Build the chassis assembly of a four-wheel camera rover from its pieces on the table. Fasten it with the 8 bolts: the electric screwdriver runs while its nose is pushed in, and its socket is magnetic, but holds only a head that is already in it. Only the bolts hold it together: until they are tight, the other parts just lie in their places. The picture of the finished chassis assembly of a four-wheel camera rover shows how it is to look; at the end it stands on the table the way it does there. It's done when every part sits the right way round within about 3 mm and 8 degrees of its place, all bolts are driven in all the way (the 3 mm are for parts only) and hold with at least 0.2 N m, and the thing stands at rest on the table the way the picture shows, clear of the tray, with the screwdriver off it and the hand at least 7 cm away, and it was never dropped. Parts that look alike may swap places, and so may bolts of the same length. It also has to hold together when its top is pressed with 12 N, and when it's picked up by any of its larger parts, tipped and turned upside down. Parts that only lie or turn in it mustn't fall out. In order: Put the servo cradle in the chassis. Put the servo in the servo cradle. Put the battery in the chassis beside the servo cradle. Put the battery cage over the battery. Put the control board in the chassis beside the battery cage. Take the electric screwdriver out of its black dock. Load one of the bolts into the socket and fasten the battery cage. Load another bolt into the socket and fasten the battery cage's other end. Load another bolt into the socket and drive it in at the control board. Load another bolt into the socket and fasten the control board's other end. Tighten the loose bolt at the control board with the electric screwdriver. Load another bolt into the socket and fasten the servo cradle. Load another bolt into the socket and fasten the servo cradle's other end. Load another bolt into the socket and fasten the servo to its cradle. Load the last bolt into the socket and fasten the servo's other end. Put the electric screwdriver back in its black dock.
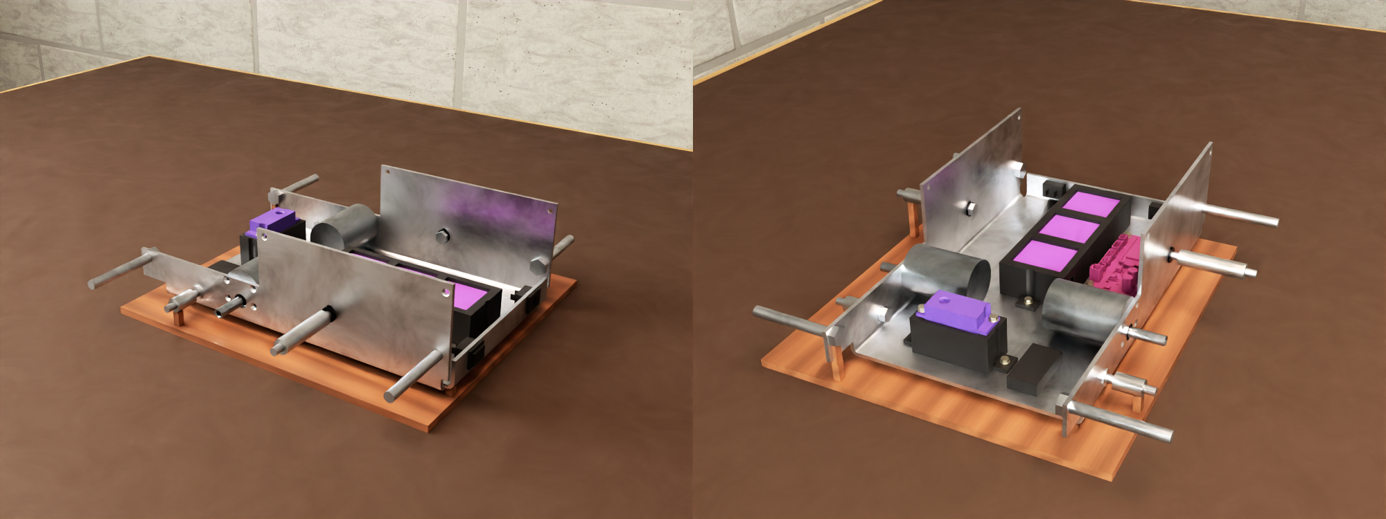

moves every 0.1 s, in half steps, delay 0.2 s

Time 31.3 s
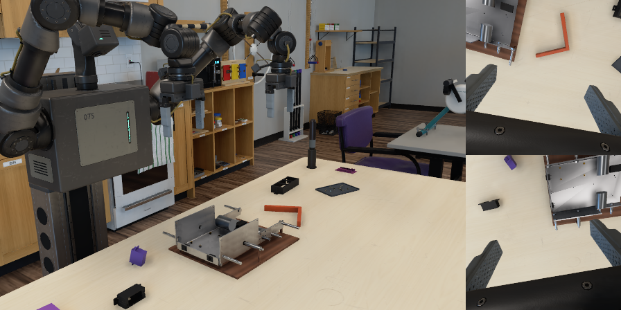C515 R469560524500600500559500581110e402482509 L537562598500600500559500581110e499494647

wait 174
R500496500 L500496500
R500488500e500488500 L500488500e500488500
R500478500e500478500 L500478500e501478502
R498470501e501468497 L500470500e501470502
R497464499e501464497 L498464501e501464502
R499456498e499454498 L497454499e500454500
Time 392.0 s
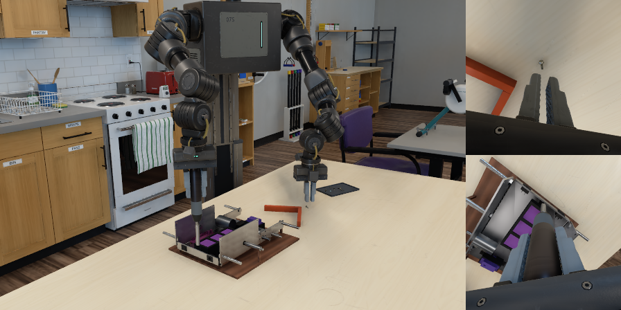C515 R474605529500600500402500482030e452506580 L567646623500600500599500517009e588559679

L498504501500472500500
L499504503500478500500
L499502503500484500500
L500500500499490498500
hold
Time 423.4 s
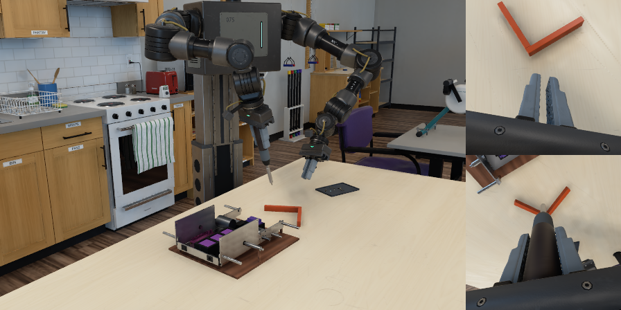C515 R521584583521594526440491580030e449503579 L566628636463582456442517580009e633531693

R445496435491500508500 L565514582520530467500
R443498436491500508500 L567514581521532469500e515480510
R440498435490500506500 L565518582522532471500
R440496435490500506500 L562520577522530475500
R442494434491500508500 L556522571522528478500e502496499
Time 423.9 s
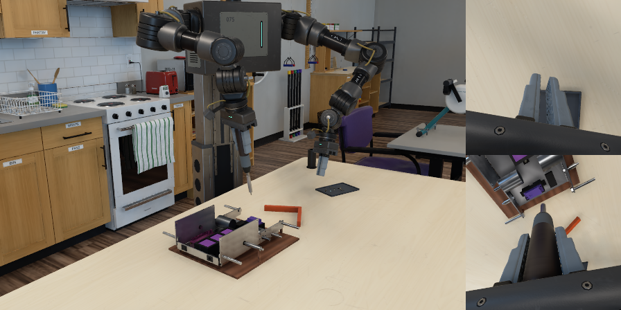C515 R506584565514597518441494580030e444497579 L584633657482596477472517594009e638525698

R444496433489500509500 L549526559518524480500e498516508
R444498433489500509500 L539534549516520484500
R443496436491500508500 L526536531511514491500
R443496436491500508500 L513536518507508496500
R445506435491500508500 L504528507
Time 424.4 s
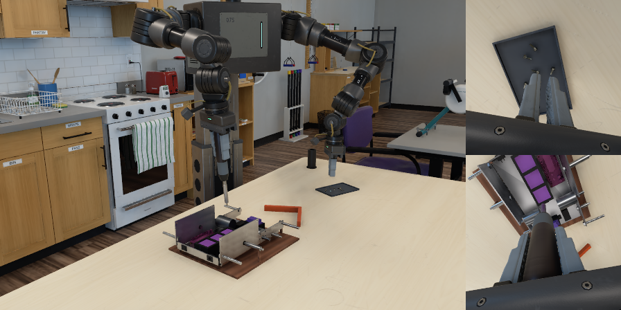C515 R490584547507599509441497580030e442495579 L598639674498600497497503600009e639526700

R451520438490500506500 L500520504
R461540451491500505500 L501510502
R475556466493500504500
R488564484
R497560495
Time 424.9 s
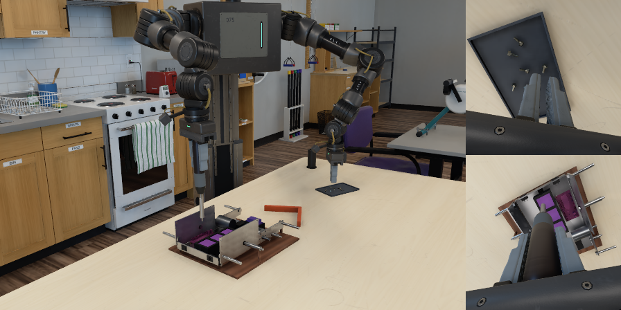C515 R477588531502600501441500581030e445497579 L599646677500600500501500600009e637530699

R499550503
R499540503
R499528503
R501516502
R501506502
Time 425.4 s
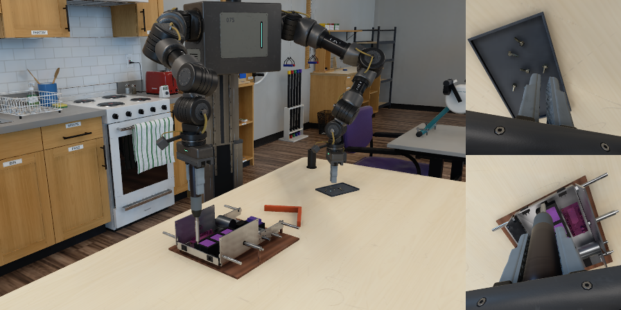C515 R475602529500600500441500581030e451507580 L599646676499600500501500600009e637530699

hold
hold
hold
hold
hold
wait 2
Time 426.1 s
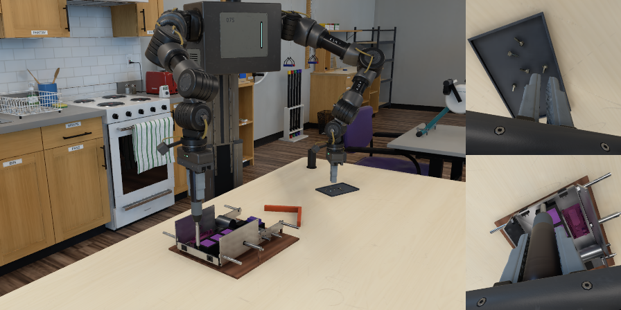C515 R475606529500600500441500581030e452509580 L599646677499600500501500600009e637530699

hold
hold
hold
hold
hold
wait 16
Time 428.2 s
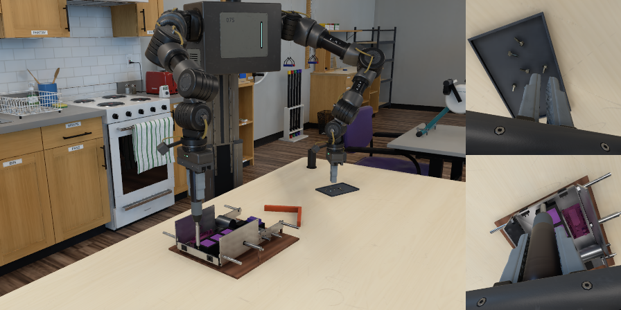C515 R475606529500600500441500581030e452509580 L599646677499600500501500600009e637530699

hold
hold
hold
hold
hold
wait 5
